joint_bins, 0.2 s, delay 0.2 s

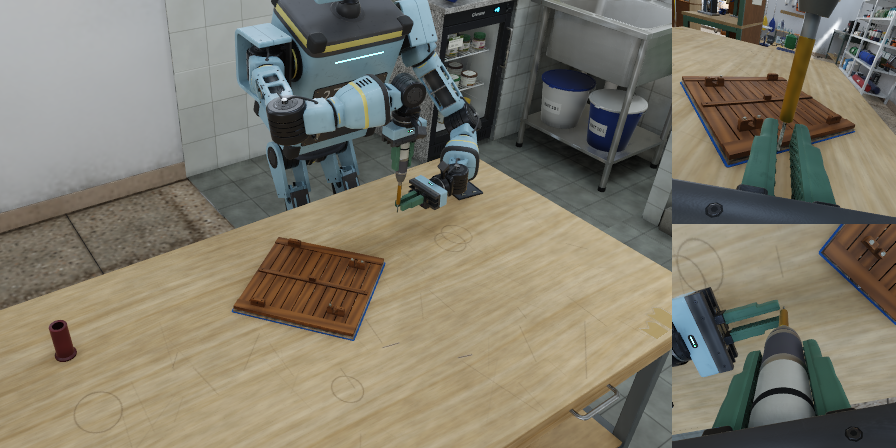R joints 108 25 -81 104 -90 98 78, 449 -70 265, 0 0 -100, 2 -100 0, 31. L joints 52 25 -58 88 -53 38 -90, 449 -54 129, 5 -100 -6, -100 -5 0, 12. Torso joints 459. Base. Camera 1628 -1096 1143, -67 47 -57, 56 83 3

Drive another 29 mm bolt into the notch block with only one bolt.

128 131 129 127 128 128 125 3 132 150 123 142 130 126 157 27 128 128 128 128
